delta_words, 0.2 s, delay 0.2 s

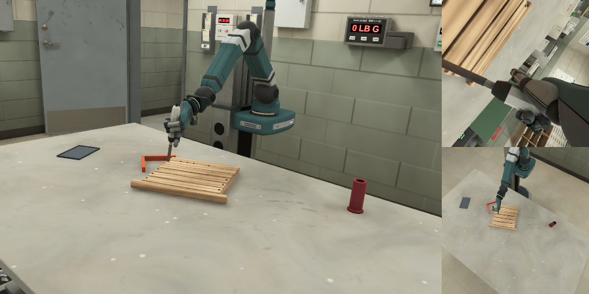R -190 327 1232, -91 28 -30, 35 15 -93, 0, tips 65 96 79, 22 32 68, 4 34 59. Base. Camera 501, 2 29 96, 100 -6 0

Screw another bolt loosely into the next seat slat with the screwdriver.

R right 17 up 5 away 78 tipnear 12 cw 6 tipright 7t499500501i501502495m500505495 B500500500
